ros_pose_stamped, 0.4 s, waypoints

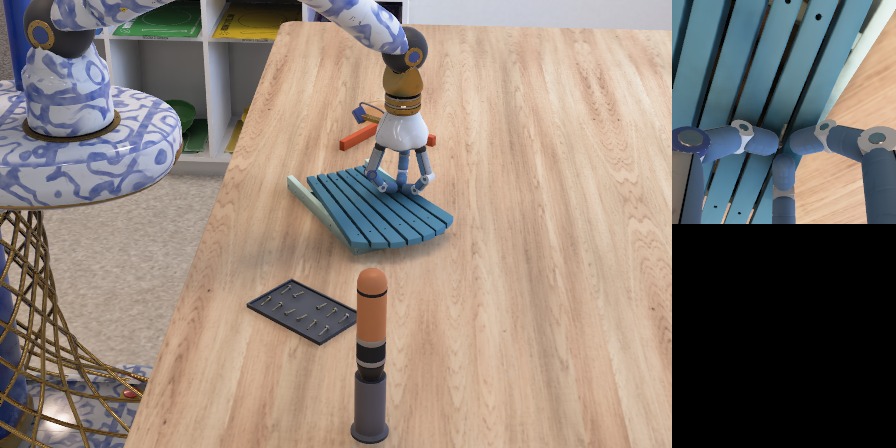R 606 33 37, 0 0 -100, 90 43 0, 12, tips 0 -14 132, 12 7 132, -12 7 132. Base. Camera 634 -1666 903, -7 87 -48, 100 8 0
pose: {position: {x: 0.6056, y: 0.0328, z: 0.0366}, orientation: {x: -0.536, y: -0.844, z: -0.001, w: 0.001}}
gripper: {position: 0.0118}
thumb: {thumb_x: 0.0000, thumb_y: -0.0138, thumb_z: 0.1324}
index: {index_x: 0.0122, index_y: 0.0068, index_z: 0.1324}
middle: {middle_x: -0.0122, middle_y: 0.0068, middle_z: 0.1323}
base: {forward: 0.0000, left: 0.0000, turn_left: 0.000}

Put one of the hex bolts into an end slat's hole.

pose: {position: {x: 0.6056, y: 0.0333, z: 0.0351}, orientation: {x: -0.536, y: -0.844, z: -0.002, w: 0.001}}
gripper: {position: 0.0119}
thumb: {thumb_x: 0.0000, thumb_y: -0.0139, thumb_z: 0.1319}
index: {index_x: 0.0120, index_y: 0.0068, index_z: 0.1323}
middle: {middle_x: -0.0123, middle_y: 0.0069, middle_z: 0.1322}
base: {forward: 0.0000, left: -0.0001, turn_left: 0.000}
